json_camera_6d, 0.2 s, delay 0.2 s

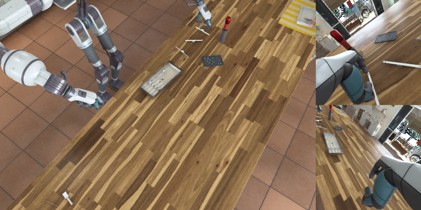R -353 11 1374, 0 52 86, 100 7 -4, 17, tips 25 32 133, 26 85 135, 9 55 93. L 354 -622 2014, -1 52 86, -74 -58 34, 17, tips 24 -32 133, 26 -85 136, 8 -54 93. Base. Camera 1469, 0 -51 -86
{"right": {"position": [-0.353, 0.011, 1.374], "rotation": [0.081, -0.854, 0.514, 0.997, 0.068, -0.045], "gripper": 0.017, "thumb": [0.025, 0.032, 0.133], "index": [0.026, 0.085, 0.135], "middle": [0.009, 0.055, 0.093]}, "left": {"position": [0.354, -0.622, 2.014], "rotation": [-0.671, 0.630, -0.391, -0.742, -0.579, 0.339], "gripper": 0.017, "thumb": [0.024, -0.032, 0.133], "index": [0.026, -0.085, 0.136], "middle": [0.008, -0.054, 0.093]}, "base": [0.000, 0.000, 0.000]}

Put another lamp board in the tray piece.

{"right": {"position": [-0.353, 0.011, 1.374], "rotation": [0.081, -0.854, 0.514, 0.997, 0.068, -0.044], "gripper": 0.017, "thumb": [0.025, 0.032, 0.133], "index": [0.026, 0.085, 0.135], "middle": [0.009, 0.054, 0.093]}, "left": {"position": [0.364, -0.629, 2.029], "rotation": [-0.668, 0.635, -0.387, -0.744, -0.573, 0.344], "gripper": 0.018, "thumb": [0.024, -0.032, 0.133], "index": [0.025, -0.085, 0.135], "middle": [0.008, -0.054, 0.093]}, "base": [0.000, 0.000, 0.000]}
